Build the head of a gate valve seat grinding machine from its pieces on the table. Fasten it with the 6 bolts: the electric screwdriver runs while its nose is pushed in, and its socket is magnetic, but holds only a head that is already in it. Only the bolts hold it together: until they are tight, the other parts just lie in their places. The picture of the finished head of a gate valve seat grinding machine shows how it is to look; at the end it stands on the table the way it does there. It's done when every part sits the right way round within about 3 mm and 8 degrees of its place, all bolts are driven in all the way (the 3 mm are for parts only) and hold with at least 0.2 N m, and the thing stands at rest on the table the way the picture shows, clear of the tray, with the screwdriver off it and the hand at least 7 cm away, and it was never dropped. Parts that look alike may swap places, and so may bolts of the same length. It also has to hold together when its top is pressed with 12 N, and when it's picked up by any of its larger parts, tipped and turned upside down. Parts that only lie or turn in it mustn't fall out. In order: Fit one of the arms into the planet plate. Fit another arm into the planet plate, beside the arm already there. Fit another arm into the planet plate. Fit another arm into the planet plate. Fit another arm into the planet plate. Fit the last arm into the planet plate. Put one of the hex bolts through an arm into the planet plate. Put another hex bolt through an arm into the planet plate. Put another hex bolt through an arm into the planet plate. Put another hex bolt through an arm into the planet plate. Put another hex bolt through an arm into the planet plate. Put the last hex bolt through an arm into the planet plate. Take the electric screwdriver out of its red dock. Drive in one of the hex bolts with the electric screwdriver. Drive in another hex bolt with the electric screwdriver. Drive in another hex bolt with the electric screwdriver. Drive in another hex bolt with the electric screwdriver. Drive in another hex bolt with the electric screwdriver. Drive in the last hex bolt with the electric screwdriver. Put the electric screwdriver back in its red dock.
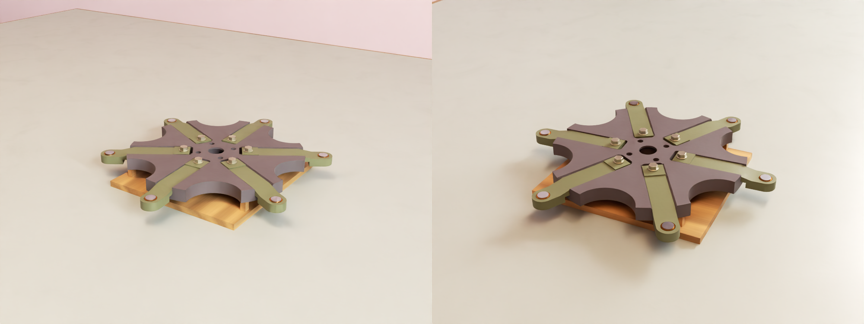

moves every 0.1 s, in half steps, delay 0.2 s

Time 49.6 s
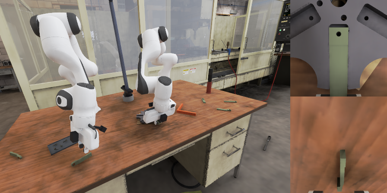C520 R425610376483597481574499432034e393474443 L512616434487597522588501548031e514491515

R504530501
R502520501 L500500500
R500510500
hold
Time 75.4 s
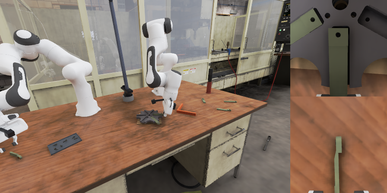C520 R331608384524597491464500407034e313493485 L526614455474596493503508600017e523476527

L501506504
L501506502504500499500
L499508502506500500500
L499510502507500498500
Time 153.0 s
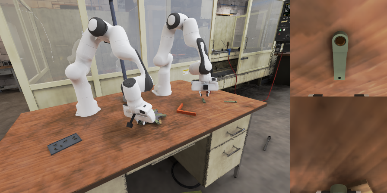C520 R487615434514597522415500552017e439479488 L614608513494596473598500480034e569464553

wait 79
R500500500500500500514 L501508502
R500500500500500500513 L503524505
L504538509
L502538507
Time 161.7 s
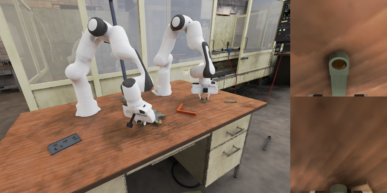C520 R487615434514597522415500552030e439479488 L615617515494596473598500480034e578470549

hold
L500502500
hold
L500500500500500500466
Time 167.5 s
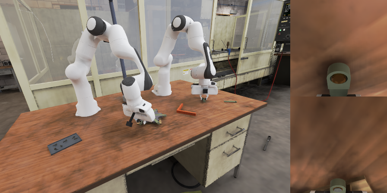C520 R487611434514596522414501551030e434475488 L615615515494596473598500481017e573467551

R509438507479446455500 L421456447510470525500
R508446508477446456500 L413470441510468532500
R510450509472448457500 L411474438513466537500
R510454509468450458500 L414476437515464542500
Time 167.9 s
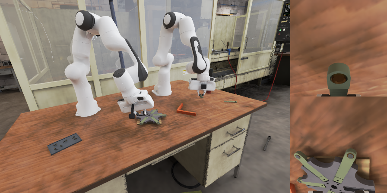C520 R488597436536591518407534515034e420465485 L601604505485596476599516502017e559460555

R508454508466454459500 L418476438517462542500
R508458510465456461500 L419478440519462543500
R512458510461458460500 L419476440523464544500
R512458508459460462500 L417474440527464547500
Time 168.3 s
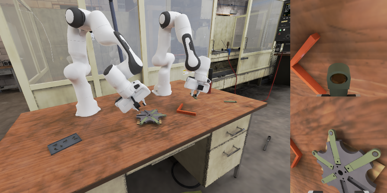C520 R490587438558580514425559472034e409461484 L582599492464591481586540532017e555460555

R511454507455462461500 L414472437530464548500
R512452510451462459500 L414468437533464546500
R512454510449466461500 L414468437537466547500
R516452511446468462500 L416466437537468546500
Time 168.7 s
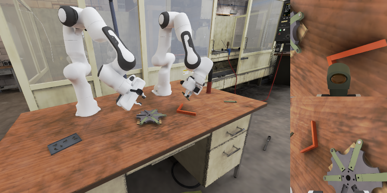C520 R493577440576564510458561433034e401458484 L564593479440579486556553563017e556461550

R516450511444472462500 L413466439539470546500
R520448512442476461500 L411466438540474544500
R524450511443480466500 L414466437540478542500
R530456512450484470500 L414464435539480540500
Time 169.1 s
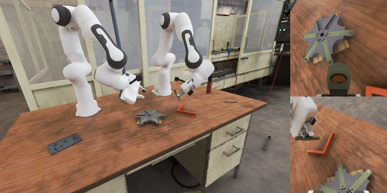C520 R496567442590543506491533406034e393457484 L545586466421560491522543588017e558465543

R531474507467490478500 L418464436538484535500
R528492504481496486500 L421466441535488532500
R520502501 L432470446528490526500
R512502501 L444474455521492520500
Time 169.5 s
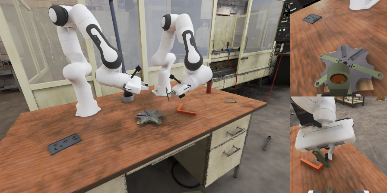C520 R502560444596527504504502400034e394457484 L527579454408540496503517598017e560470535

L454478464514494516500
L468484473509494513500
L485492486
L498496493501498502500
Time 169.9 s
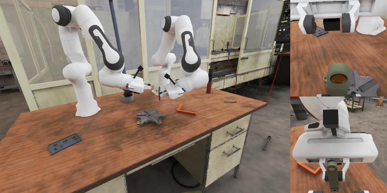C520 R505560444597526504504500400034e396457484 L515574445404528497497502600017e560473530

hold
hold
hold
hold
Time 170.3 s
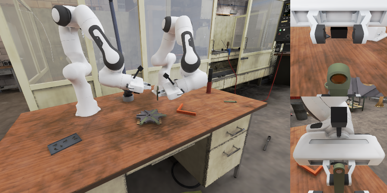C520 R504560444597526504504500400034e396457484 L515573444404526496496500600017e560473530

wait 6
R508504500
R527510501
R541512503
R543512503
R534508503498500499500
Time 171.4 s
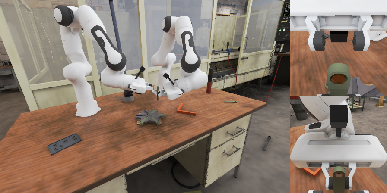C520 R509561444597526504504500400034e401458484 L515573444404526496496500600017e560473530

R524506503
R512502501
R504502501
hold
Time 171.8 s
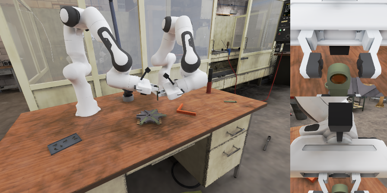C520 R515563445597526504504500400034e406460485 L515573444404526496496500600017e560473530

R500500500500500500466
hold
hold
hold
L500500500
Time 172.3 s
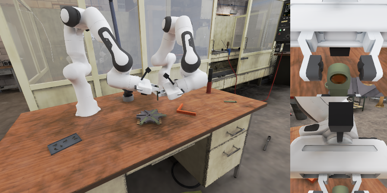C520 R515563445597526504504500400022e406460484 L515573444404526496496500600017e560473530

hold
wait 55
L501500498500500500517
hold
hold
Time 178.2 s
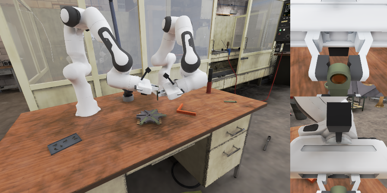C520 R515563445597526504504499400017e406460484 L514573444404526496496500600017e560473530

hold
R494502498 L506500502
R479510502495498503500 L524494503
R464522511483494510500 L549490503501500498500
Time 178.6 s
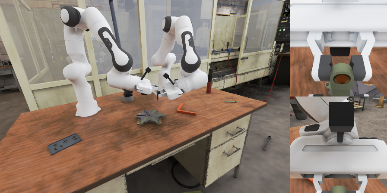C520 R515563445597526504504500400017e406460484 L515573444404526496496500600034e560473530

R458536526463488523500 L576488509500500492500
R460546541449480534500 L593492517500500485500
R465548544444474538500 L599500525499500481500
R469546543443470540500 L599510532498502477500
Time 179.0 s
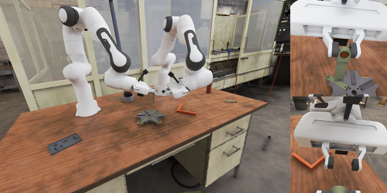C520 R507569449593537504512481403017e403459486 L527571446405530496496500600034e562471534

R474544541445466541500 L600514536499504475500
R476542541450460540500 L603516539497504472500
R479542540453456541500 L603516539498504470500
R481542538455454542500e537512531 L603514539496504468500
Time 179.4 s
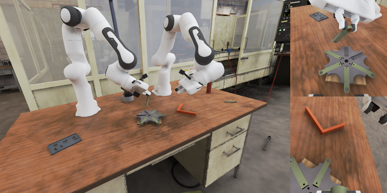C520 R501579458577564503543452424017e406459489 L549573452411546496497502600034e564469539

R480544536458452540500 L599516540497506466500
R480542536458448538500 L597518541497506466500
R480542536459446534500 L597518541499506465500
R479544538460446532500 L599518540499506465500
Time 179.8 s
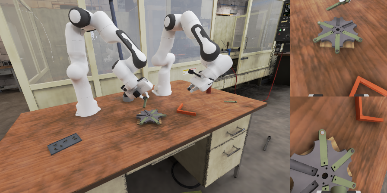C520 R496588465553585503579452463017e413462495 L570576461424565497501505600034e564466544

R480546536460446531500 L596518537499508466500
R481548538460446526500 L596520537499508466500
R481552538462446525500 L596520537497508466500
R484554535466450524500 L599522540499508466500
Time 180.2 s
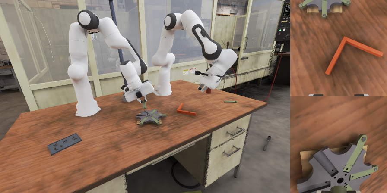C520 R491598473531595494595470511017e420465502 L592580470442581500507505600034e565465547

R487548523474462518500 L598524542501508467500
R494538513484476512500 L598526542500508469500
R496526505 L597524539500508471500
R499516502 L597526539499508473500
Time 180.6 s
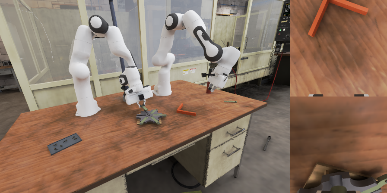C520 R488609479520596481588491546017e426472515 L613585478462592502514504599034e567466548

L595526541501508475500
L596528543502508478500
R500500500 L596526543500508485500
L595528541500506492500
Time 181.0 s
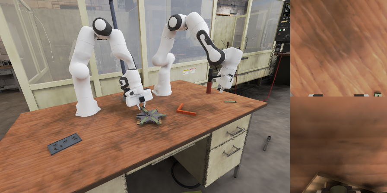C520 R488612479518596481588493548017e428473515 L633590487479598504520501598034e572468547

L593530540501506498500
L587536537499506502500
L585542536499504502500
L573546528
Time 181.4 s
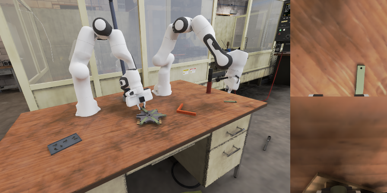C520 R488612479518596481588493548017e428473515 L653596496483598505526500597034e583475544

L549544518500502500500
L525540509
L510528503
L504516501
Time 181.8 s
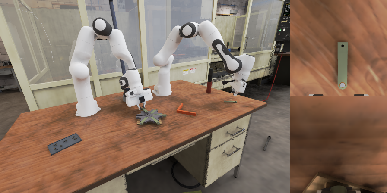C520 R488612479518596481588493548017e428473515 L667605501482598505528500596034e591484542

hold
hold
hold
hold
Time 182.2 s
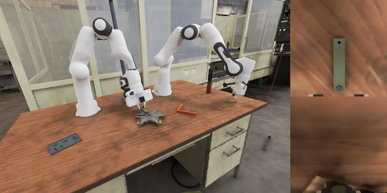C520 R488612479518596481588493548017e428473515 L668608502482598505527500596034e592485541

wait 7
R500502500
R501506498
R501508498
R500508500
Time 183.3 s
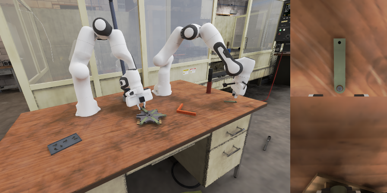C520 R488612479518596481588493548017e429474514 L668608502482598505528500596034e592485541

R498506499
R498504499
R497502497
hold
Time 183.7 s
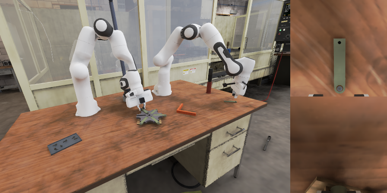C520 R488614479518596481588493548017e431474513 L668608502482598505528500596034e592485541

R497500497
R497502497498500501500
R499504498496500505500
R499506498496500507500
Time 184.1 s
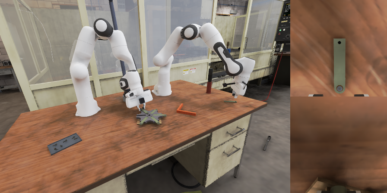C520 R487614479519596481587493548017e431474513 L668608502482598505528500596034e592485541

R501504498496502505500
R501504498496502505500
R500504500496500505500
R500502500
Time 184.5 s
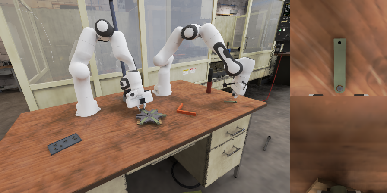C520 R488615478514597478588498548017e430477520 L668608502482598505528500596034e592485541

hold
hold
hold
hold
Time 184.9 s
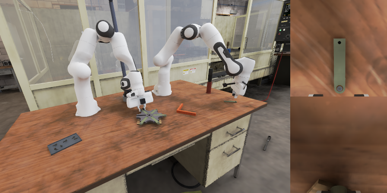C520 R488615478513597477588500548017e430477522 L668608502482598505528500596034e592485541

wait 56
R500500500500500500514 L500502500
R500500500500500500513 L507514498
L516532496
L515544498498498499500
L511542499
L506532500
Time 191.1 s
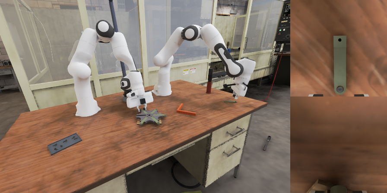C520 R488615478513597477588500548030e430477522 L670613501482598505527500596034e595489540

L502520501
L502512501
L500508500
L500506500
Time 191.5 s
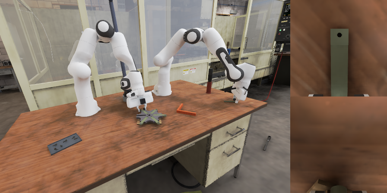C520 R488615478513597477588500548030e430477522 L671619501483598504527501596034e597493539

hold
hold
L500500500500500500466
hold
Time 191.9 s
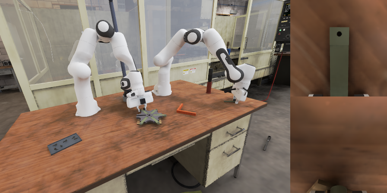C520 R488615478513597477588500548030e430477522 L671620501483598504527501596034e598493539

hold
hold
hold
hold
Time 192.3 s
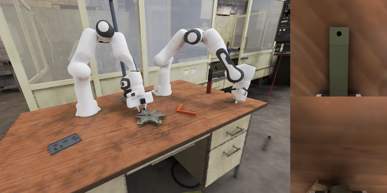C520 R488615478513597477588500548030e430477522 L671620501483598504527501596017e598493539

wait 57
R500492500 L500492500
R500472500e471486521 L498472499
R495446496502508501494 L488450497
R481426484509524498500 L463436492501500498500
R465422470515540498500 L437438489
R452436458518546501500 L422454483502502499500
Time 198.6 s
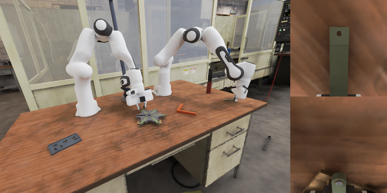C520 R487607478512597478590499544025e420471524 L669613501483599504527501596017e593486540

R443450451520550503500 L416470481502500499500
R433458442519556505500 L407480476501500498500
R428462437519562507500e457490513 L404480473501502496500
R425468434520568510500 L399486474501506496500
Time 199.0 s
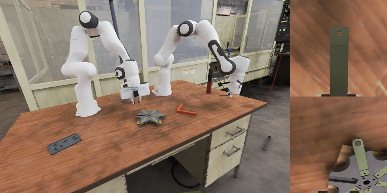C520 R476594468506599489599495510024e405462517 L652604497485599505526499596017e581475543

R426474432520570512500 L399488476499512496500
R425480427519572516500 L400490479497524495500
R427482426517574519500 L398492478497538497500
R429488426514574523500 L394492479497548497500
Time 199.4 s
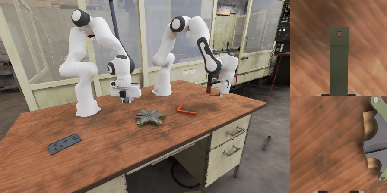C520 R460588454497600504592504461024e403463520 L630601492489599505533499594017e570468545

R430492429511572526500 L394490479497554497500
R432496429511570528500 L397492476497560497500
R432498429508570529500 L399498476499562498500
R430500429507568533500 L396500478499564498500
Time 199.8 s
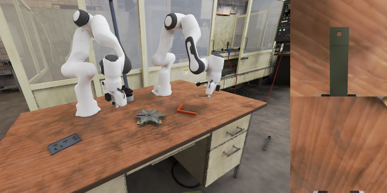C520 R445586439486597520555524420024e412464512 L608599487495600505565500576017e561463549

R430504431505566535500e534506416 L398498480499566496500
R429508428503566536500 L398496478501570496500
R429510426501564540500 L399494476501572498500
R429514426501560542500e587562433 L399496474502572499500
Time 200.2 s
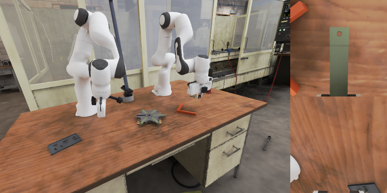C520 R430586424477591535502536407024e421465495 L585598482501600505594497535017e554461550

R428518424498558543500 L397500476505572497500
R428522422498554543500 L396500478505572497500
R431524421497550541500e560588411 L396500479505572497500
R431526425496544538500 L396500479507572498500
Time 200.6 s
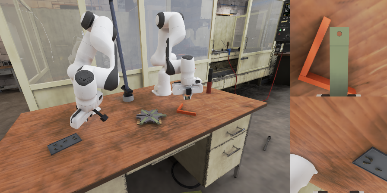C520 R415590408468582548450528418024e438480479 L563598477507600506598495480017e548460550

R436528430496538536500 L398500478509572498500
R447524444496528528500e515568431 L401500477509570498500
R462518458497518518500 L399504476509566496500
R475512470497510512500 L395504475509564496500
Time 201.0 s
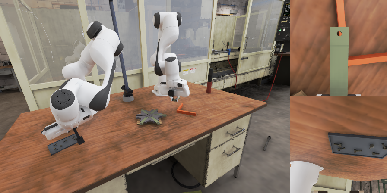C520 R401595392463573557421508439024e445498461 L541598473512599506573495432017e544462546

R485508479498506508500 L392502476509560496500
R494504490 L397504476509556498500
L399508476509552498500
L399510476509548496500
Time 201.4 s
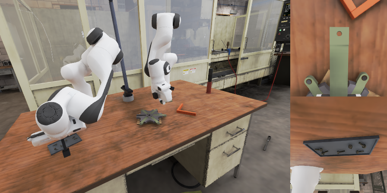C520 R397598386461571559416500445024e445503456 L518599468518598506533500406017e539465539

L394512477509542496500e483534450
L396514478505526495500
L400516479501510496500
L404522478499504498500
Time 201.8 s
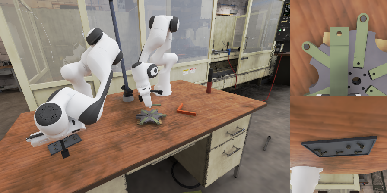C520 R397598386461571559416500445024e445502456 L496601462523597507500507400017e535472528

L414530480499500498500
L439534487499500498500
L467534491
L489526495
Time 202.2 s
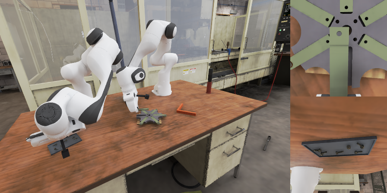C520 R397598386461571559416500445024e445502456 L477607458525596507498508400017e527482519

L498518499
hold
hold
hold
